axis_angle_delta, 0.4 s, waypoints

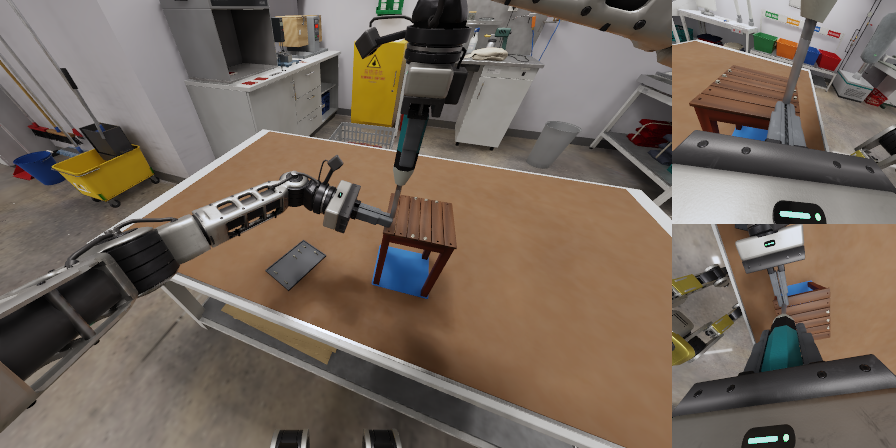R 459 -116 364, 1 0 -100, 96 -27 1, 34. L 464 -105 211, -29 -94 -17, -96 29 0, 2. Base. Head 0 44. Camera 122 0 531, 72 0 -70, 0 -100 0

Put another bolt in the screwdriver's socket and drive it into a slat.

right position: 0.0 0.0 0.1; gripper: 0.1
left position: 0.0 0.0 -0.3; rotation: 0.99 0.06 0.12 0.5; gripper: 1.7
base: 0.0 0.0 0.0
